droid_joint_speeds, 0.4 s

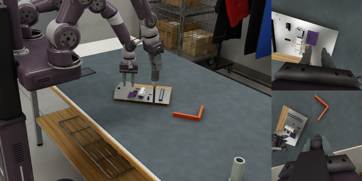R joints 8 26 14 112 -1 13 1, 474 -246 281, 26 -4 -97, -14 -99 0, 36. L joints -21 71 12 67 -1 30 70, 511 17 75, 0 0 -100, -75 66 0, 34. Torso joints 815. Base. Camera -431 -1282 845, 54 71 -45, 80 -60 2

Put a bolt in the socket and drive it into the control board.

[-0.12, 0.15, 0.05, -0.09, -0.04, -0.10, 0.02, 0.72, 0.40, -0.34, 0.30, 0.49, -0.14, -0.45, 0.15, 0.69, 0.000, 0.000, 0.000, 0.000]
